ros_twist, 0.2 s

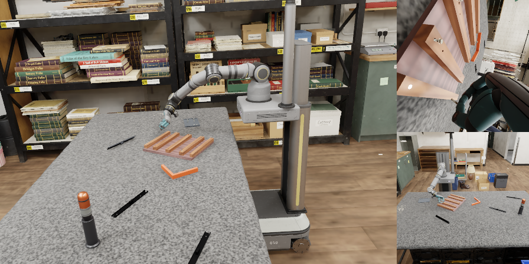R 644 59 71, 72 25 -64, -33 94 0, 0, tips 15 33 90, 16 43 91, 5 37 58. Base. Camera 401 1876 743, 1 -93 -36, -100 1 -6

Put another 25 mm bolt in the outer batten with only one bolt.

twist: {linear: {x: -0.001, y: 0.002, z: 0.000}, angular: {x: 0.00, y: 0.00, z: 0.00}}
gripper: {position: 0.000}
thumb: {thumb_x: 0.000, thumb_y: 0.000, thumb_z: 0.000}
index: {index_x: 0.000, index_y: 0.000, index_z: 0.000}
middle: {middle_x: 0.000, middle_y: 0.000, middle_z: 0.000}
cmd_vel: {linear: {x: 0.037, y: 0.279}, angular: {z: -0.01}}
